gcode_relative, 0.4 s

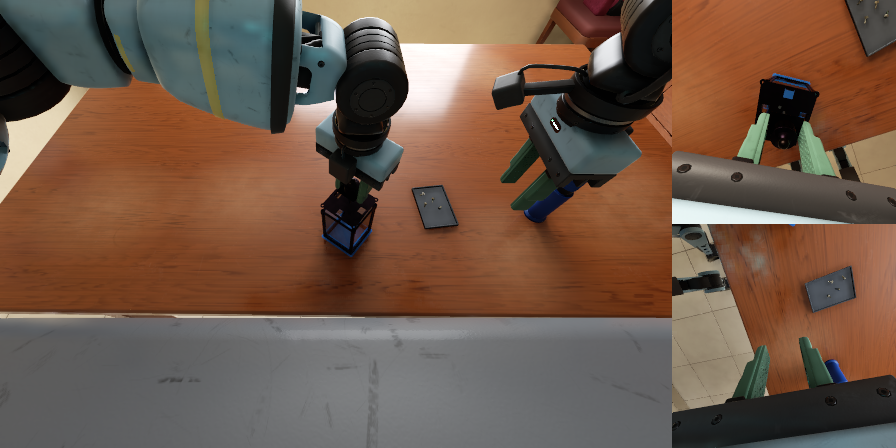R 409 -250 992, 0 1 -100, 100 0 0, 36. L 461 -27 925, 9 3 -100, -60 -79 -7, 35. Base. Head 0 60. Camera 183 0 1286, 50 0 -87, 0 -100 0

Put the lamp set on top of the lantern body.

T2 G91 G1 X0.2 Y0.4 Z-4.6 A0.0 B0.0 C0.0 S21.6
